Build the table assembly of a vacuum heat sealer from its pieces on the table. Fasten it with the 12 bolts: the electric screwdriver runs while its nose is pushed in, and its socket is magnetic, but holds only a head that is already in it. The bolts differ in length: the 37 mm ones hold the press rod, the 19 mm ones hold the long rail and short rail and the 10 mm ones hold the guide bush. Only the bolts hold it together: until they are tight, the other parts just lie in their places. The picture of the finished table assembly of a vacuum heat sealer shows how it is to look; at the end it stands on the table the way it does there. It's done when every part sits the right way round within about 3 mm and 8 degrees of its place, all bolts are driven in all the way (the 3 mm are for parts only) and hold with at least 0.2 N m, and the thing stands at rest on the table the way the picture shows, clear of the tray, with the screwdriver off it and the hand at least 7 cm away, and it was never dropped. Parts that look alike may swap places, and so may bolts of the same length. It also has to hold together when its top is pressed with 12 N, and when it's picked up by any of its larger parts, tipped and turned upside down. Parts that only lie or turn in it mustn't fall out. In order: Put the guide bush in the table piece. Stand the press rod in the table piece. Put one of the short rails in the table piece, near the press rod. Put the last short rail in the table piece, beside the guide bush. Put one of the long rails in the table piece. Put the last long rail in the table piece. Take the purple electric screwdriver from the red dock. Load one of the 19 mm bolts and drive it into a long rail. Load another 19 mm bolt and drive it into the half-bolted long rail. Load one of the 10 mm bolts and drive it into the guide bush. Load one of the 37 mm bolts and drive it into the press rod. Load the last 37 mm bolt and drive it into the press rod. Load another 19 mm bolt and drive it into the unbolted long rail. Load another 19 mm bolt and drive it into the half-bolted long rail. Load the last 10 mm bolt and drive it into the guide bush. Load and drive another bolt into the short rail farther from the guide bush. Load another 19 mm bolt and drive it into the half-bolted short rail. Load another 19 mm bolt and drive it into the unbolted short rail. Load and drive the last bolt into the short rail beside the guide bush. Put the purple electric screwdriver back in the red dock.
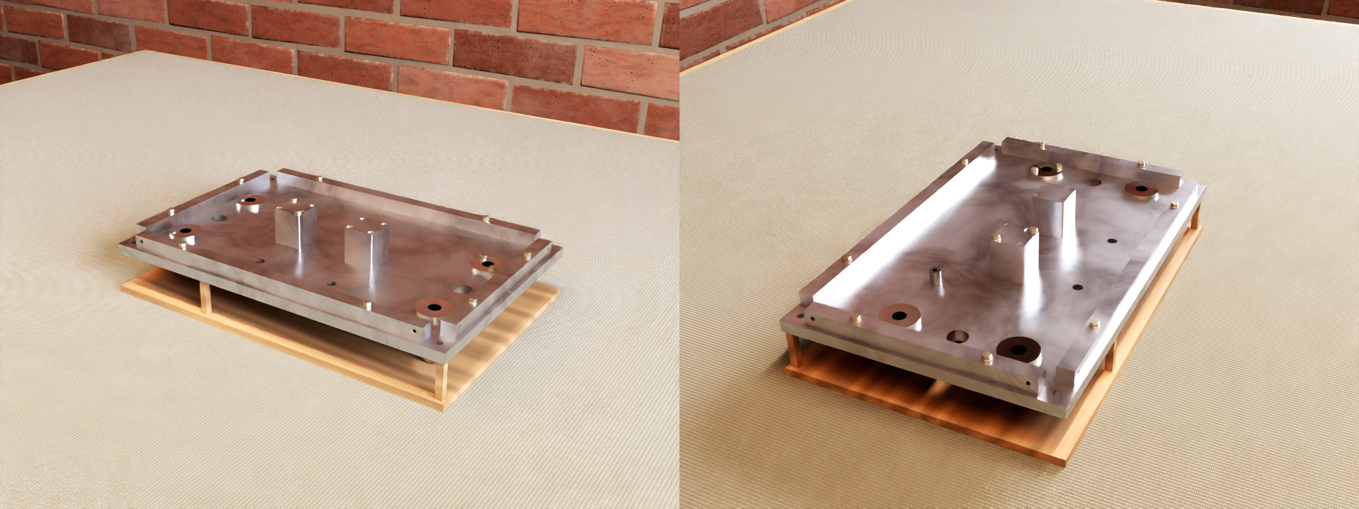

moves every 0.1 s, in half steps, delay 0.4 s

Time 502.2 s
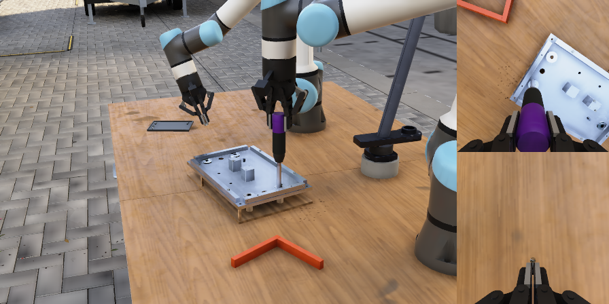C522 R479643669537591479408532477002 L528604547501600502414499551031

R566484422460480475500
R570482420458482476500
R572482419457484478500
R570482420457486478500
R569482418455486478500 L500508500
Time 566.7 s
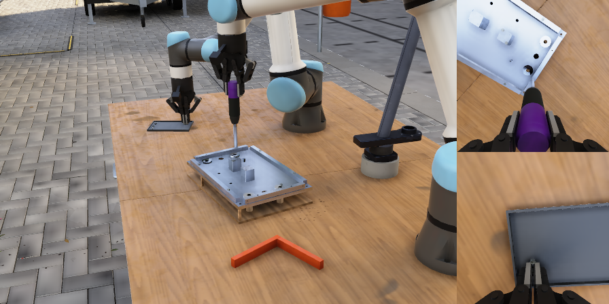C522 R458654705503600499402503518002 L502601611501600502414499552031

hold
L500508500
hold
hold
hold
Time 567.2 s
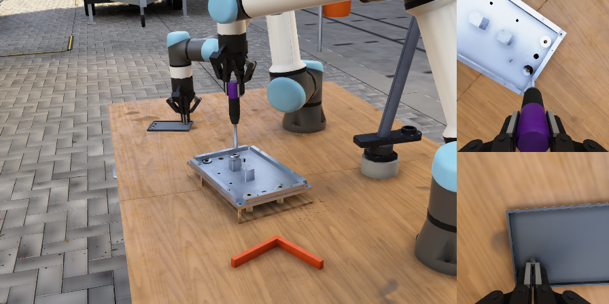C522 R458654705503600499402503518002 L502602610501600503414499552031

hold
L500508500
hold
hold
hold
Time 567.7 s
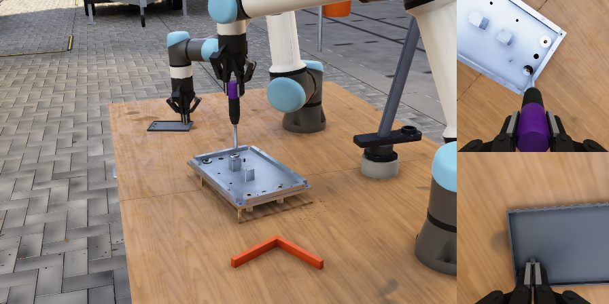C522 R458654705503600499402503518002 L502602611501600502414499552031

hold
L502508498
hold
L500508500
L500508500
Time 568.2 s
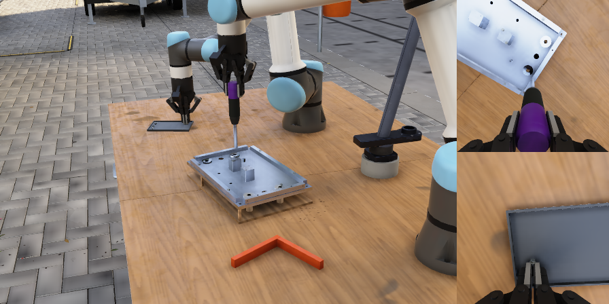C522 R458654705503600499402503518002 L502602611501600502414500552031

hold
hold
L500510500
hold
hold
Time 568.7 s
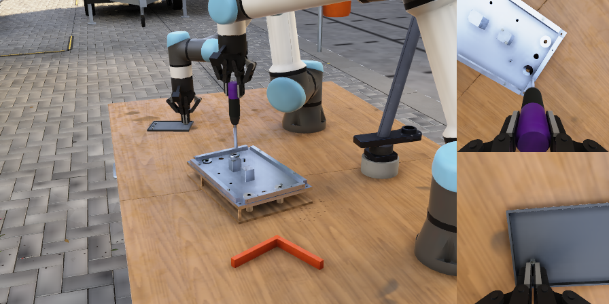C522 R458654705503600499402503518002 L503602610501600502414499552031

hold
hold
hold
hold
hold
L500510500
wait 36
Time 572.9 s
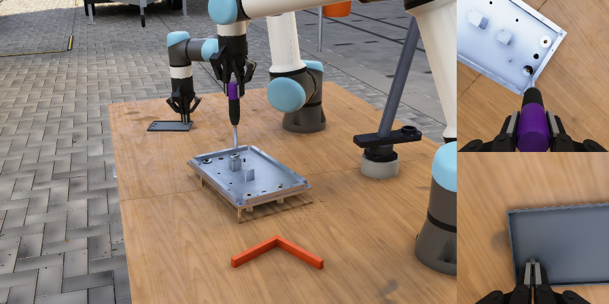C522 R458654705503600499402503518002 L502602611501600502414499552031

hold
hold
hold
hold
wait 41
R500498500
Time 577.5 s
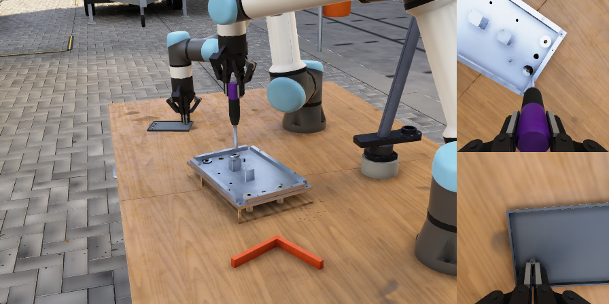C522 R458654705503600499402503518002 L502602611501600502415499552031

R502490500 L500506498
R507480493499498496500 L502500498
R514472482495494493500 L504492497
R527472462490486487500 L512486488
R543472444485480480500 L523474475
R555476430480476474500 L538464456
